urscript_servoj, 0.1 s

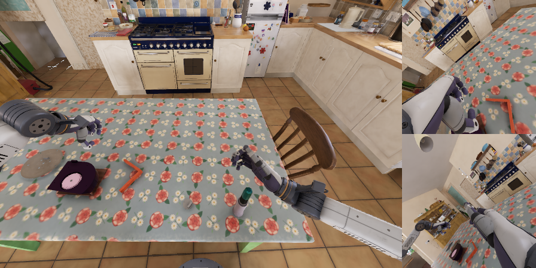R joints 0 67 -41 127 25 20 103, 373 -100 1067, -9 100 -2, 98 9 16, 0, tips 65 96 80, 24 81 105, 5 84 111, -13 78 106, -32 68 91. L joints 19 72 -13 116 59 -71 31, 509 390 1052, 0 0 -100, -100 1 0, 21, tips 16 -22 107, 17 -72 108, 6 -43 74, -10 -40 66, -21 -39 59. Torso joints 776. Base. Camera 130 0 1488, 68 0 -73, 0 -100 0
servoj([-0.0005, 1.1671, -0.7069, 2.2116, 0.4282, 0.3554, 1.7946]) # right
rq_move(255) # right
set_thumb([0.065, 0.096, 0.080]) # right
set_index([0.024, 0.081, 0.105]) # right
set_middle([0.005, 0.084, 0.111]) # right
set_ring([-0.013, 0.078, 0.106]) # right
set_little([-0.032, 0.068, 0.091]) # right
servoj([0.3343, 1.2489, -0.2308, 2.0311, 1.0278, -1.2460, 0.5351]) # left
rq_move(199) # left
set_thumb([0.016, -0.022, 0.107]) # left
set_index([0.017, -0.072, 0.108]) # left
set_middle([0.006, -0.043, 0.074]) # left
set_ring([-0.010, -0.040, 0.066]) # left
set_little([-0.021, -0.039, 0.059]) # left
set_torso([0.776])
set_base([0.000, 0.000, 0.0000])

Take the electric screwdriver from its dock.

servoj([0.0802, 1.2329, -0.8523, 2.1330, 0.3306, 0.5997, 1.9318]) # right
set_middle([0.005, 0.085, 0.111]) # right
servoj([0.3342, 1.2502, -0.2298, 2.0322, 1.0288, -1.2464, 0.5354]) # left
rq_move(198) # left
set_base([0.000, 0.000, -0.0001])
